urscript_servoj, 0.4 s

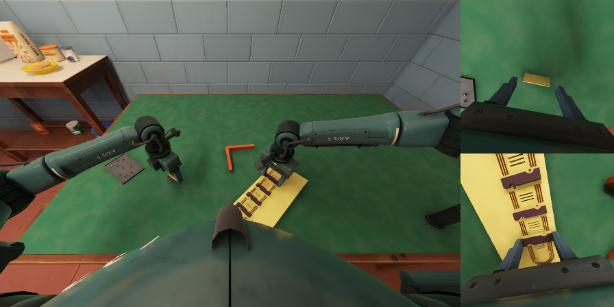R joints 90 39 -112 107 -97 69 -66, 422 -155 38, 0 0 -100, 70 71 0, 58. L joints 57 48 -68 106 -112 92 18, 434 217 44, 0 0 -100, -58 -81 0, 78. Torso joints 351. Base. Head 0 48. Camera 108 0 517, 67 0 -74, 0 -100 0
servoj([1.5647, 0.6774, -1.9580, 1.8594, -1.6940, 1.1994, -1.1552]) # right
rq_move(120) # right
servoj([0.9894, 0.8340, -1.1932, 1.8426, -1.9565, 1.6051, 0.3056]) # left
rq_move(73) # left
set_torso([0.351])
set_base([0.000, 0.000, 0.0000])
set_head([-0.0013, 0.8358])

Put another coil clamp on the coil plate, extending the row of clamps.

servoj([1.5471, 0.6770, -1.9626, 1.8456, -1.6996, 1.1842, -1.1668]) # right
rq_move(143) # right
set_head([-0.0035, 0.8352])
